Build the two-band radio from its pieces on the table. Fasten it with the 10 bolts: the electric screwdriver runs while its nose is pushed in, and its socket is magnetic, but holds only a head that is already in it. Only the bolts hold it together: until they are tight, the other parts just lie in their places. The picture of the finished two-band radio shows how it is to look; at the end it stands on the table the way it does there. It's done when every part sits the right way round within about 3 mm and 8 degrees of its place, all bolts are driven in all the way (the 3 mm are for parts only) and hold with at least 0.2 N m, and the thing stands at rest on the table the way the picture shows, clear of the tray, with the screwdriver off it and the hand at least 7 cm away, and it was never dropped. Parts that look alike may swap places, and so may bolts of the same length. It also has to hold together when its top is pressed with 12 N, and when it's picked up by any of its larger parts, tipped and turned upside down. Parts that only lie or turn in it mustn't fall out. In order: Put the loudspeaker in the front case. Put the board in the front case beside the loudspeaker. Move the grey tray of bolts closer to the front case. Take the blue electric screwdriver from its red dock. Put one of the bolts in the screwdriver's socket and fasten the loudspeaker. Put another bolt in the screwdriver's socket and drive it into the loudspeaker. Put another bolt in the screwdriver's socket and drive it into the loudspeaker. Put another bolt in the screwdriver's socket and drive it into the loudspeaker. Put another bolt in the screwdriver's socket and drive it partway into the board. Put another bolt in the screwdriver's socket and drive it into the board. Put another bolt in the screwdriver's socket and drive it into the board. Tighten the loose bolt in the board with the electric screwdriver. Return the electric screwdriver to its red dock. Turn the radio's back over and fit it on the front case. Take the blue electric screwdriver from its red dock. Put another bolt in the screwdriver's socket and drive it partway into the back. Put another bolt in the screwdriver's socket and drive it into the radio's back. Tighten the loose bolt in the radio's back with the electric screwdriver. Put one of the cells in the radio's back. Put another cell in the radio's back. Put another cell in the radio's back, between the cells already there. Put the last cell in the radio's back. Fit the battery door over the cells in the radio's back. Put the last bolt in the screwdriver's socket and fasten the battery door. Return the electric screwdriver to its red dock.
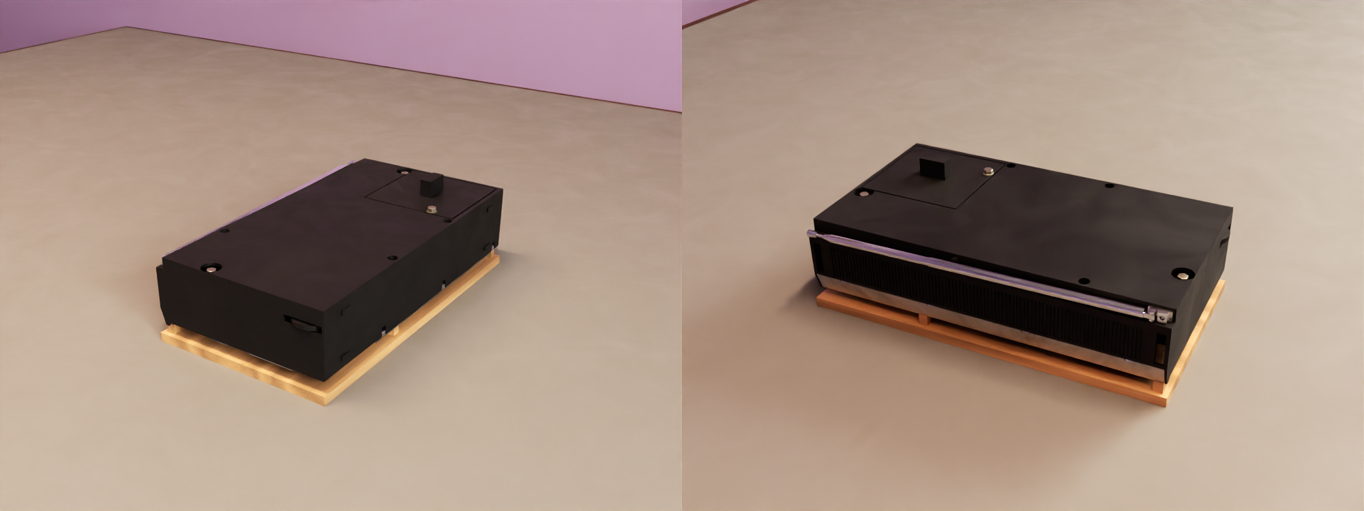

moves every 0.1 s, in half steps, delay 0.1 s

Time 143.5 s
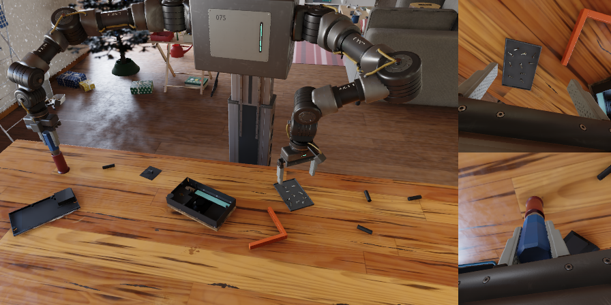C538 R320689507500600500599500486034e352588550 L551687453501600500405501468109e603590441

R501428502 L506512518501548502500
R501402502 L509516523501566502479
R503388500 L512518526500576500500e500512500
R514392495e501456514 L511518529500582500476
R535406484502498499500 L510518530500586500500
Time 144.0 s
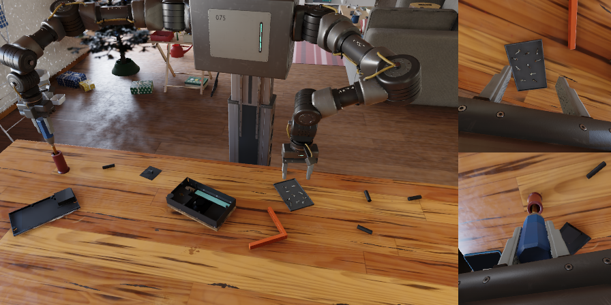C538 R320671507500600499599500486034e351581555 L552690458500600500401500511070e603593442

R562426470502496499500 L511518532500586500477
R589458460502490499500 L511520532500586500500
R605482454500484500500e505478486 L511520529500582500480
R612496453500478500500 L508518529500580500500
R607498457500476500500 L508514524500568500492e498512501
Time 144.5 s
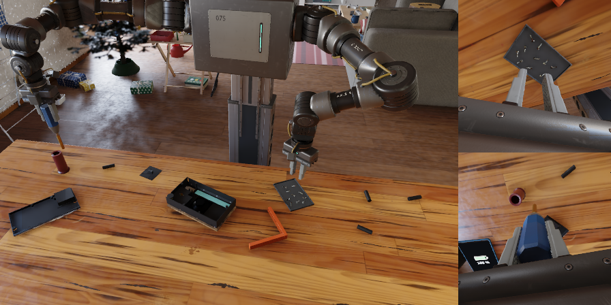C538 R336656499500600500600500492034e352574555 L554695465500600500434500575019e603598442

R607498457500476497500 L506510518501550502500
R604498456499476498500 L504506509500528500500
R605500458500476500500 L504504505500512500500
R606498455500476500500
R610498457500476497500e522486435
